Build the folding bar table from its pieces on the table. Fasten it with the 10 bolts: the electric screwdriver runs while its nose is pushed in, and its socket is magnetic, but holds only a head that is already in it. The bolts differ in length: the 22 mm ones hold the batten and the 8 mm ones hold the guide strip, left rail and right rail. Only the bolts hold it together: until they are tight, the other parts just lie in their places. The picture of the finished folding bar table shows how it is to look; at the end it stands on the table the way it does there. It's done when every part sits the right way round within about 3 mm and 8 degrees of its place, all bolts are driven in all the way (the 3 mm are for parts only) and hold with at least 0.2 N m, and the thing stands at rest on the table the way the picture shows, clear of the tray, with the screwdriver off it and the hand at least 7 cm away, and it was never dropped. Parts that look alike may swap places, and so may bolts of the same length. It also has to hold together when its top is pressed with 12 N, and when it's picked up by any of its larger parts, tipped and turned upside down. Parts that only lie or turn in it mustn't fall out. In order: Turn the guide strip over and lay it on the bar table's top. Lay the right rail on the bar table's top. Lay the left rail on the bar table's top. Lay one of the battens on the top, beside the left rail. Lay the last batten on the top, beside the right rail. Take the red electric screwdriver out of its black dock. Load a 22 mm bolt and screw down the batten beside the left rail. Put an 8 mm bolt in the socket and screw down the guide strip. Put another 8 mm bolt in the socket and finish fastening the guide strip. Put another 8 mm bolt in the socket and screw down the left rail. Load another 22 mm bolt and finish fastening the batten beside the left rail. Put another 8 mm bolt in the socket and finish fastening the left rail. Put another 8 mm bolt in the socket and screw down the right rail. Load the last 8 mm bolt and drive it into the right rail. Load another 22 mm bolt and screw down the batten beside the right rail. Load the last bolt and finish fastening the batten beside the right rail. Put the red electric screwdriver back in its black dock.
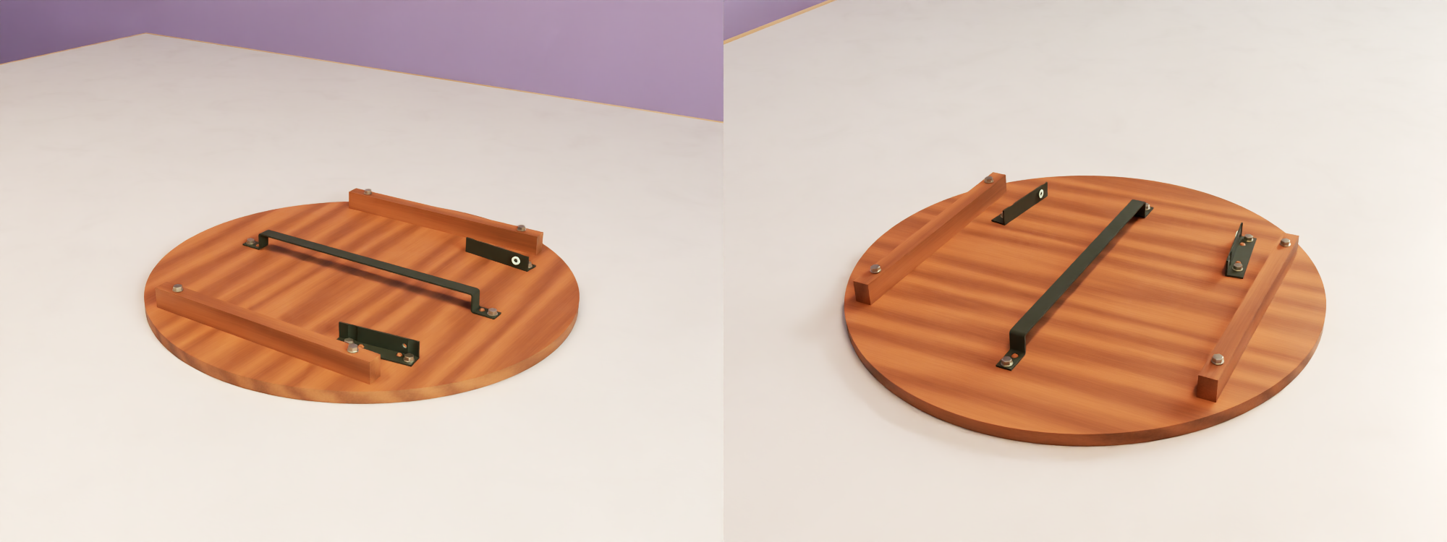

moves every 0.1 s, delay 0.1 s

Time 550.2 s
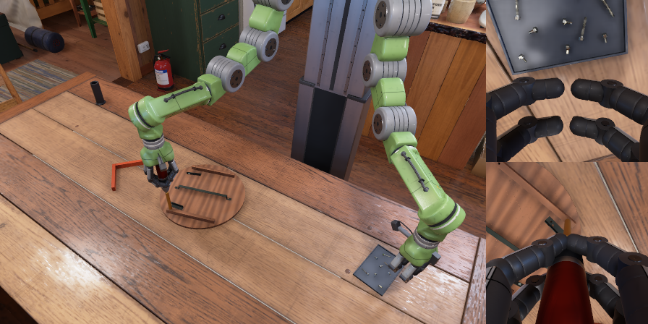C543 R438697439501600501410502457000t519494646i518506645m482510646r482489646e486636497 L613721372499600501585500553004t518510631i518490631m482489631r482511631e608651450

hold
hold
hold
hold
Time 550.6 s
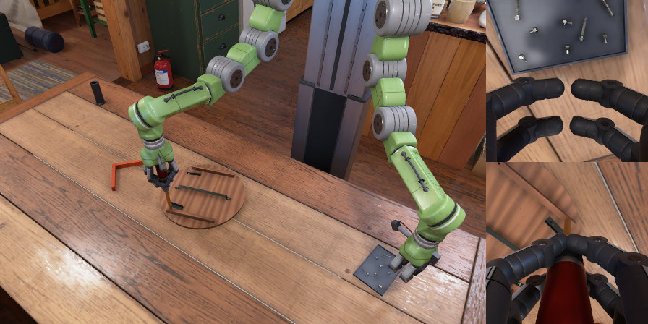C543 R438698439501600501410502457000t519494646i518506645m482510646r482489646e486636497 L613721372499600501585500553004t518510631i518490631m482489631r482511631e608651450

R501503502500500500500
hold
hold
R500503502
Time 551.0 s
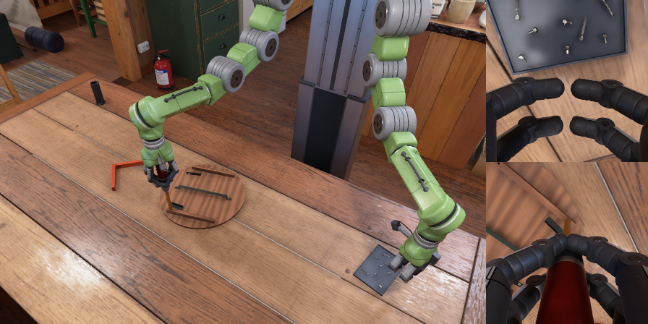C543 R438698439501600501410501457000t519494646i518506645m482510646r482489646e486636497 L613721372499600501585500553004t518510631i518490631m482489631r482511631e608651450

hold
hold
R501503502
R501503502500500500500
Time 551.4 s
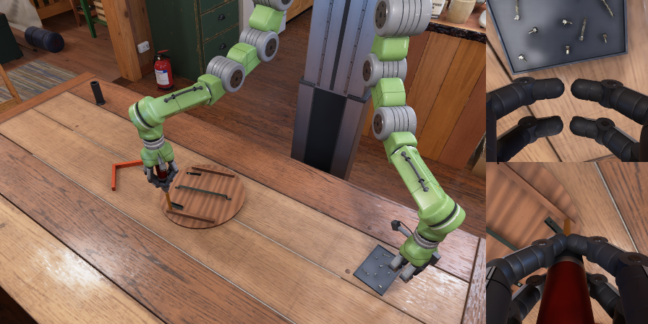C543 R438698439501600501410501457000t519494646i518506645m482510646r482489646e486636497 L613721372499600501585500553004t518510631i518490631m482489631r482511631e608651450

hold
R501503502
hold
hold
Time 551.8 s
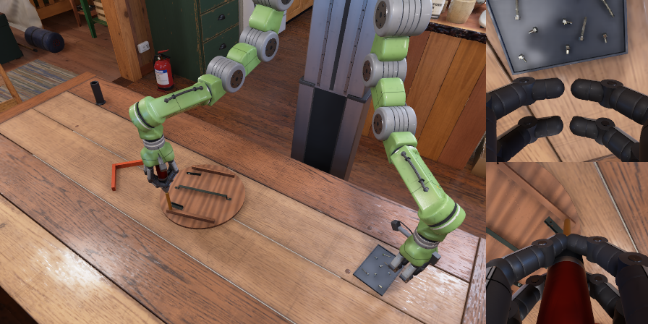C543 R438698439501600501410501457000t519494646i518506645m482510646r482489646e486637497 L613721372499600501585500553004t518510631i518490631m482489631r482511631e608651450

R501503502
hold
R501503502500500500500
hold
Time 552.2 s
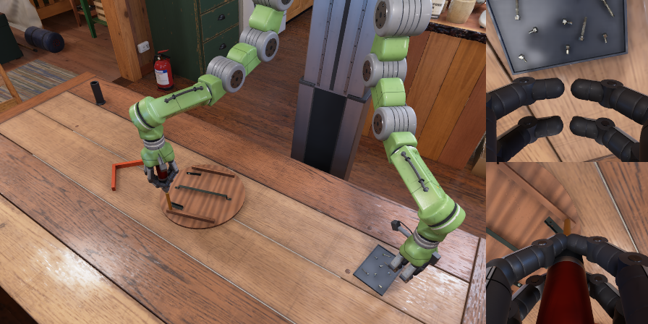C543 R438698439501600501410501457000t519494646i518506645m482510646r482489646e487637497 L613721372499600501585500553004t518510631i518490631m482489631r482511631e608651450

hold
R500503502
hold
R500503502500500500500
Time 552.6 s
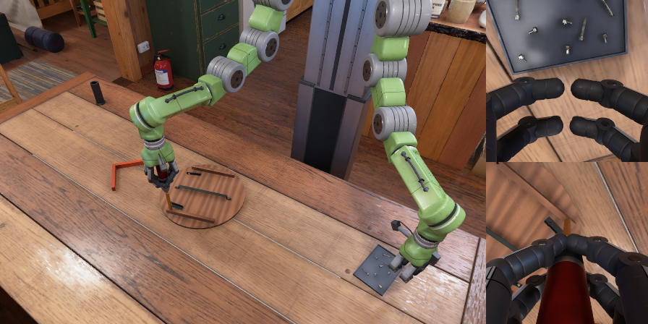C543 R438698439501600501410501457000t519494646i518506645m482510646r482489646e487637497 L613721372499600501585500553004t518510631i518490631m482489631r482511631e608651450

hold
R501503502
hold
hold
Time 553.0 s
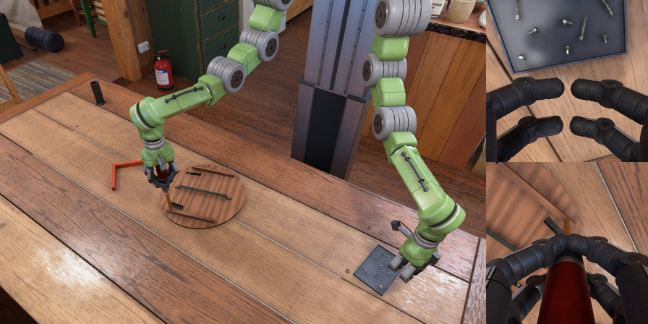C543 R438698439500600501410501456000t519494646i518506645m482510646r482489646e487637497 L613721372499600501585500553004t518510631i518490631m482489631r482511631e608651450

hold
R501503502
hold
R501504502
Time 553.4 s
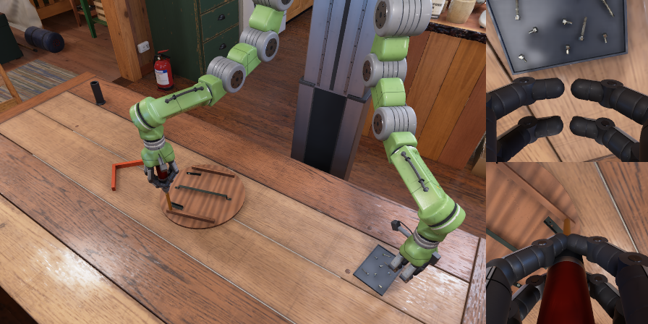C543 R438698439500600501410501456000t519494646i518506645m482510646r482489646e487637497 L613721372499600501585500553004t518510631i518490631m482489631r482511631e608651450

hold
R500503502500500500500
hold
R501504502
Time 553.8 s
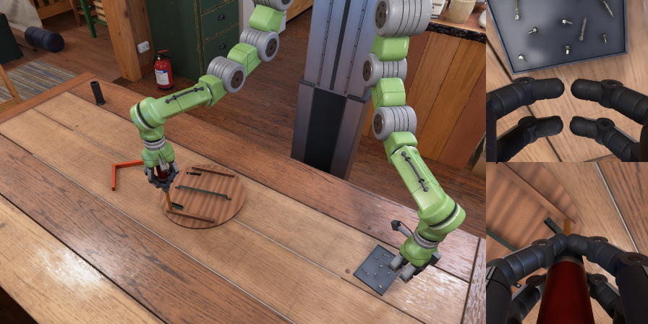C543 R438699439500600501410501456000t519494646i518505645m482510646r482490645e487637497 L613721372499600501585500553004t518510631i518490631m482489631r482511631e608651450

hold
hold
R500503502
hold
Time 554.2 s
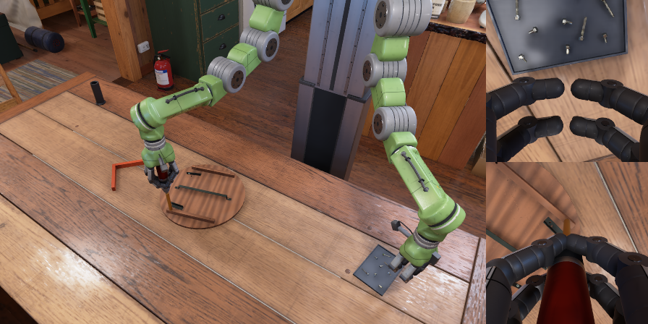C543 R438699439500600501410500456000t519494646i518506645m482510646r482489646e487637497 L613721372499600501585500553004t518510631i518490631m482489631r482511631e608651450

hold
hold
hold
hold
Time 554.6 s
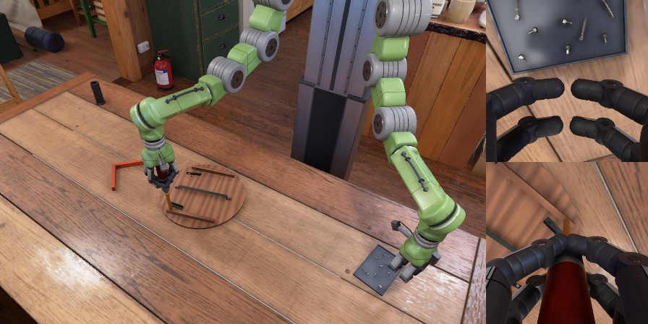C543 R438699439500600501410500456000t519494646i518506645m482510646r482489646e487637497 L613721372499600501585500553004t518510631i518490631m482489631r482511631e608651450

hold
hold
hold
hold
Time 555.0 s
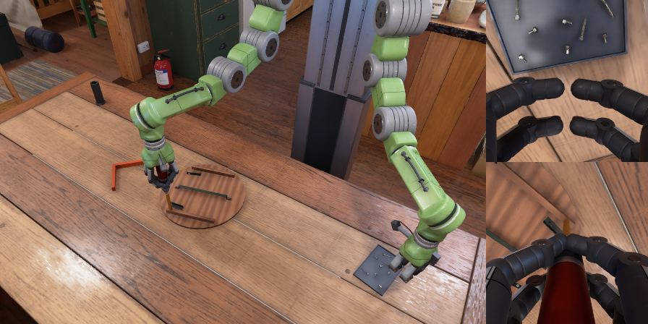C543 R438699439500600501410500456000t519494646i518506645m482510646r482489646e487637497 L613721372499600501585500553004t518510631i518490631m482489631r482511631e608651450

hold
R501502502
R502500501
R504499499502500502500
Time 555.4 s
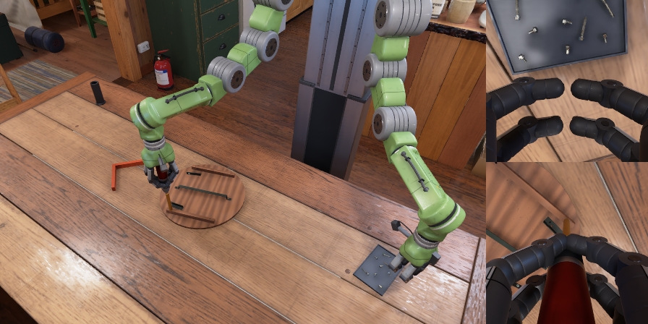C543 R438699439500600501410500456000t519494646i518506645m482510646r482489646e487637497 L613721372499600501585500553004t518510631i518490631m482489631r482511631e608651450

R507499497504500505500
R512499494505500508500
R515500492507500511500
R517501491508500512500
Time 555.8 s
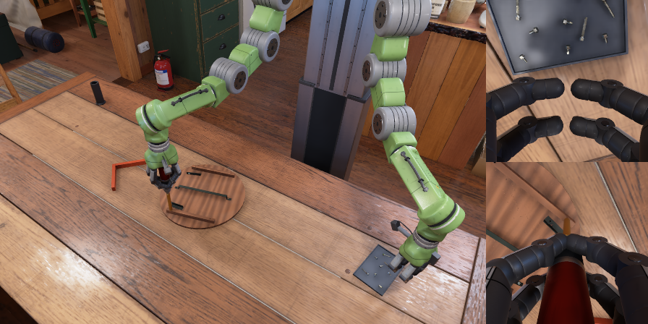C543 R441698437492599506410496456000t519494646i518506645m482510646r482489646e492638495 L613721372499600501585500553004t518510631i518490631m482489631r482511631e608651450

R517502490508500512500e516505486
R515503490508500511500
R513503491507500510500 L500499501
R510502494505500508500
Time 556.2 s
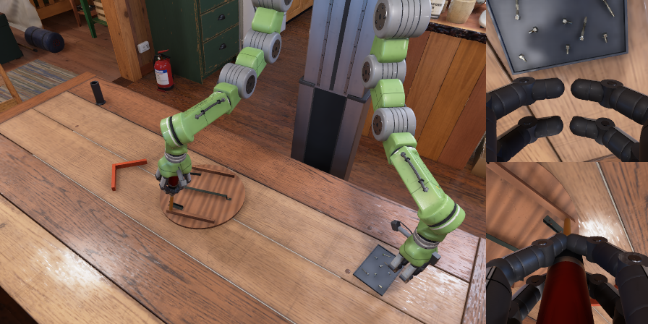C543 R447700433476595518412486455000t519494646i518506645m482510646r482489646e498639489 L613721372499600501585500553004t518510631i518490631m482489631r482511631e608652450

R508500496503500506500
R505496498502500503500
R503492500501500502500
R501489501
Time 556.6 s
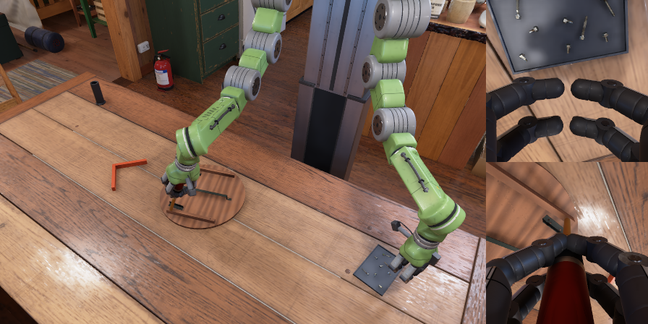C543 R449700431469592523413482455000t519494646i518506645m482510646r482489646e500639488 L613721372499600501585500553004t518510631i518490631m482489631r482511631e608652450

R501488501
R501490501
R500492502
R499494502
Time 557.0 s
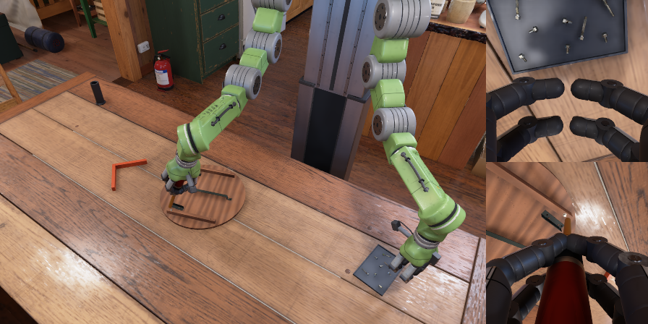C543 R450696431468592523413481455000t519494646i518506645m482509646r482489646e500638487 L613721372499600501585500553004t518510631i518490631m482489631r482511631e608652450

hold
hold
hold
hold
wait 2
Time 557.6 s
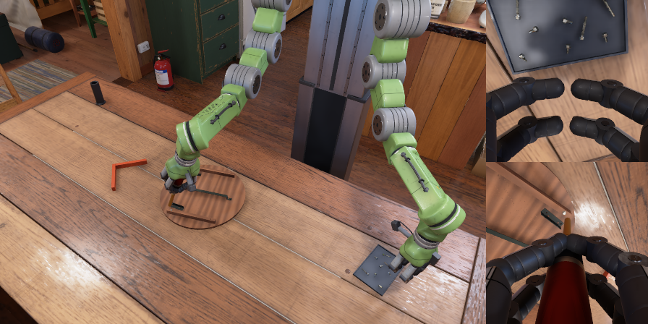C543 R449695431468592523413481455000t519494646i518506645m482509646r482489646e500637487 L613721372499600501585500553004t518510631i518490631m482489631r482511631e608652450

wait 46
L500500501
R501496501 L500505501
R501492501 L500511501
R500484501 L501519501
R500478501 L501524501
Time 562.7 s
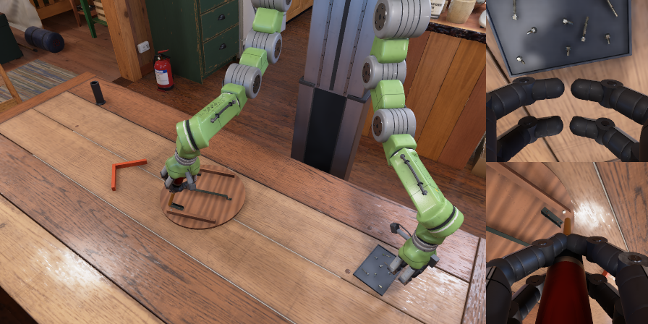C543 R449693431468592523413481455000t519494646i518506645m482509646r482489646e500637487 L613725372499600501585500553004t518510631i518490631m482489631r482510631e608652450

R500477501 L500521502
R501482502 L500512502
R500488502 L500505502
hold
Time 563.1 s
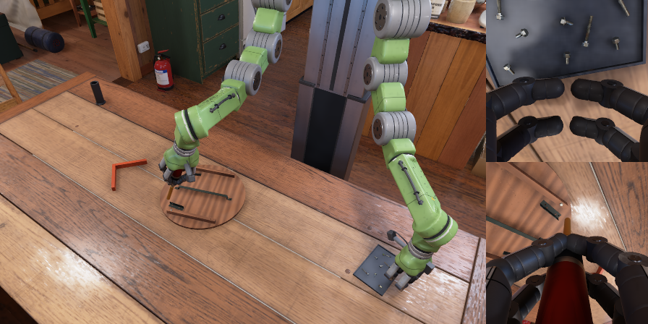C543 R450686431468592523413481455000t519494646i518506645m482509646r482489646e500634487 L613733372499600501585500553004t518510631i518490631m482489631r482510631e608654449

hold
R500499501
hold
hold
hold
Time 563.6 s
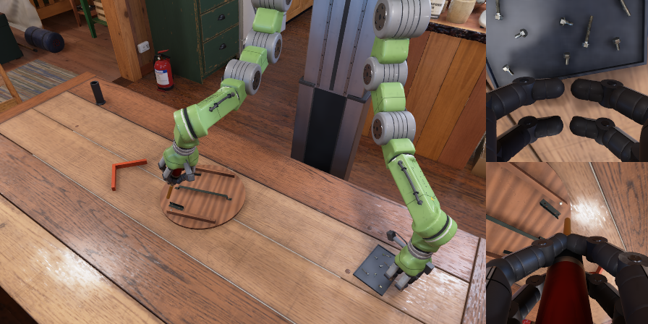C543 R449685431468592523413481455000t519494646i518506645m482509646r482489646e500634487 L613733372499600501585500553004t518510631i518490631m482489631r482511631e608654449

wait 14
L499500502500499500500
L498501503
L498504505500499500500
L497505505500499500500
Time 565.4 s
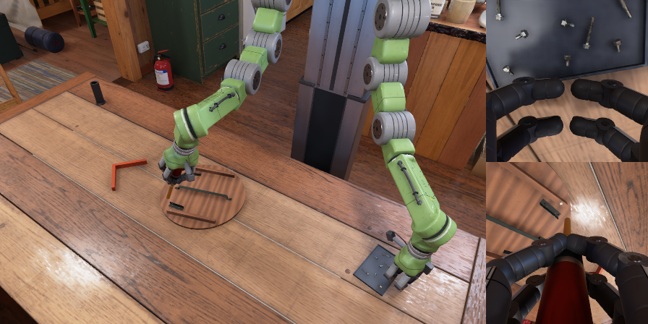C543 R449685431468592523413481455000t519494646i518506645m482509646r482489646e500634487 L612733373499600501584500554004t518510631i518490631m482489631r482511631e608654449

L497507506
L497507506500499500500
L498506505
L499504503500499500500
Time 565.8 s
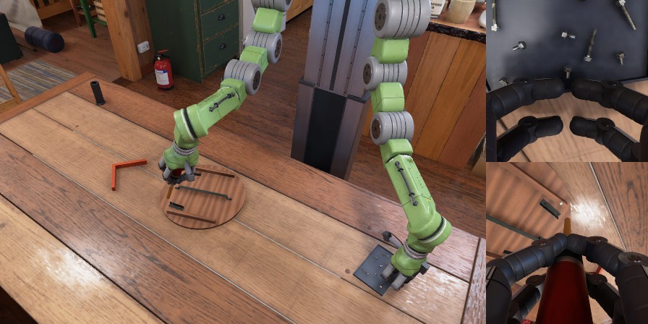C543 R449685431468592523413481455000t519494646i518506645m482509646r482489646e500634487 L611736375499600502584500555004t518510631i518490631m482489631r482511631e607655450

L500503502
L500503501
L500503501
L500502501
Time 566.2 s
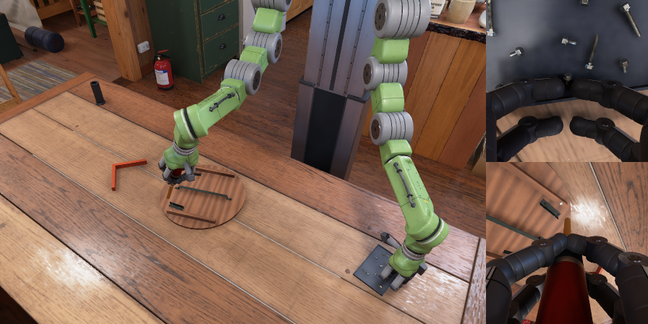C543 R449685431468592523413481455000t519494646i518506645m482509646r482489646e500634487 L611738375499600502583500556004t518510631i518490631m482489631r482510631e607656450

hold
L500500502
Li500499500
hold
L500500501
hold
Lt500501501
L500500501
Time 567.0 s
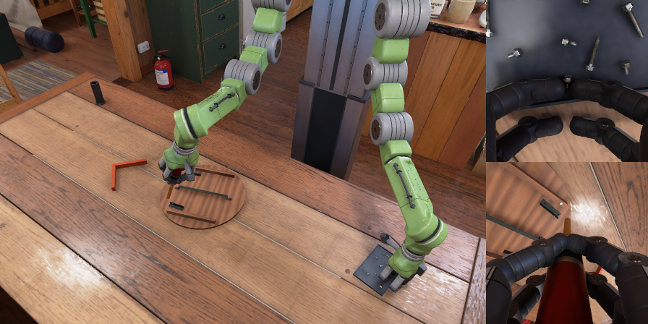C543 R449685431468592523413481455000t519494646i518506645m482509646r482489646e500634487 L611739375499600502583500555004t518510630i518490630m482489631r482511631e607656450

Li500499501
hold
L500499501
L500497501
L500496501t500501501
L500496501
hold
